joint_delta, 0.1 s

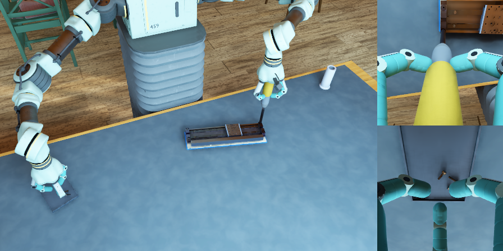R joints 55 57 -52 64 -143 107 67, 512 -533 41, 0 0 -100, 17 99 0, 25, tips 0 -21 132, 18 10 133, -18 10 133. L joints 102 49 -107 109 -117 98 -46, 480 265 176, 3 4 -100, 26 -96 -3, 24, tips 0 21 132, 17 -9 132, -17 -10 131. Torso joints 347. Base. Camera 1218 -331 986, -63 24 -73, 36 93 0

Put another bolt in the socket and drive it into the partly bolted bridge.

R501499499498499500500501t500500500i500500500m500500500 L492499499498495493504485t501485489i481514483m514509488 B500500500
